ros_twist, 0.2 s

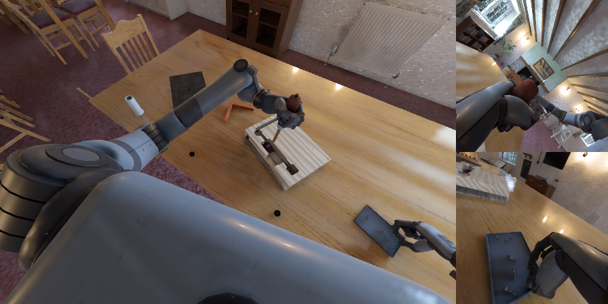R 327 -544 11, -5 24 -97, 98 22 0, 0, tips 17 39 107, 24 50 109, 6 44 67, -13 42 60. L 408 -55 311, -91 -42 3, -42 91 -2, 0, tips 38 -59 105, 24 -36 71, 6 -35 70, -12 -32 65. Base. Head 21 62. Camera 110 23 648, 44 17 -88, 36 -93 0

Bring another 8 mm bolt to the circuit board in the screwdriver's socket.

right_twist: {linear: {x: 0.002, y: 0.012, z: 0.059}, angular: {x: 0.04, y: 0.02, z: -0.04}}
right_gripper: {position: 0.000}
right_thumb: {thumb_x: 0.000, thumb_y: 0.000, thumb_z: 0.000}
right_index: {index_x: 0.000, index_y: 0.000, index_z: 0.000}
right_middle: {middle_x: 0.000, middle_y: 0.000, middle_z: 0.000}
right_ring: {ring_x: 0.000, ring_y: 0.000, ring_z: 0.000}
left_twist: {linear: {x: 0.000, y: 0.000, z: 0.000}, angular: {x: 0.00, y: 0.00, z: 0.00}}
left_gripper: {position: 0.000}
left_thumb: {thumb_x: 0.000, thumb_y: 0.000, thumb_z: 0.000}
left_index: {index_x: 0.000, index_y: 0.000, index_z: 0.000}
left_middle: {middle_x: 0.000, middle_y: 0.000, middle_z: 0.000}
left_ring: {ring_x: 0.000, ring_y: 0.000, ring_z: 0.000}
cmd_vel: {linear: {x: 0.000, y: 0.000}, angular: {z: 0.00}}
head: {pan: 0.00, tilt: 0.00}
